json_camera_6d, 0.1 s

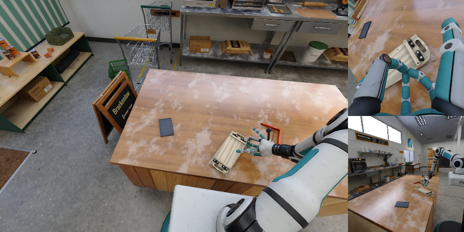R 448 169 930, -56 -5 82, 44 83 35, 4, tips 0 -9 131, 103 -33 137, 7 8 132, -7 8 132, -103 -34 136. Base. Camera 900, 0 -62 -78
{"arm": {"position": [0.448, 0.169, 0.930], "rotation": [0.697, -0.562, 0.445, 0.443, 0.826, 0.349], "gripper": 0.004, "thumb": [0.000, -0.009, 0.131], "index": [0.103, -0.033, 0.137], "middle": [0.007, 0.008, 0.132], "ring": [-0.007, 0.008, 0.132], "little": [-0.103, -0.034, 0.136]}, "base": [0.000, 0.000, 0.000]}

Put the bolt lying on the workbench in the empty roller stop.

{"arm": {"position": [0.447, 0.163, 0.937], "rotation": [0.697, -0.562, 0.445, 0.443, 0.826, 0.350], "gripper": 0.002, "thumb": [0.000, -0.008, 0.131], "index": [0.103, -0.033, 0.137], "middle": [0.005, 0.008, 0.131], "ring": [-0.006, 0.008, 0.132], "little": [-0.104, -0.034, 0.136]}, "base": [0.000, 0.000, 0.000]}
